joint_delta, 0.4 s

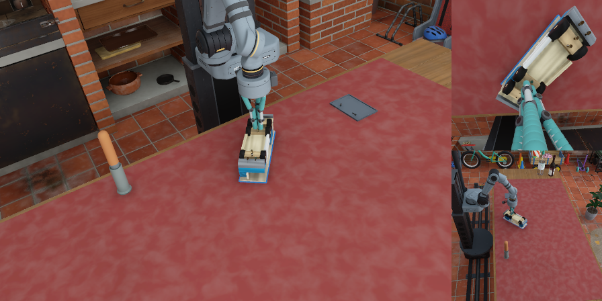R joints 43 -40 18 127 -9 43 -59, 449 -111 92, -3 2 -100, 69 -72 -4, 5. Torso joints 677. Base. Camera 1436 -639 906, -72 29 -63, 46 88 -13

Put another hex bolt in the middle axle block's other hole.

R500500500500500500500515
